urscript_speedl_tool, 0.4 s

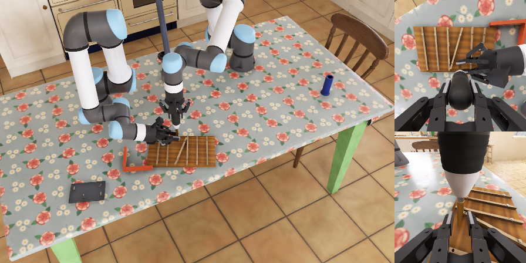R -126 1333 1210, 88 41 24, 26 0 -96, 26. L -111 1199 1212, 0 100 -4, -100 0 -1, 35. Camera 2151, -1 73 68, 100 1 0

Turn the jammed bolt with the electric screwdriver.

speedl(in_tool([0.000, 0.001, 0.016, 0.00, 0.00, 0.00]), a=5) # right
rq_move(177) # right
speedl(in_tool([0.000, 0.000, 0.000, 0.00, 0.00, 0.00]), a=5) # left
rq_move(179) # left
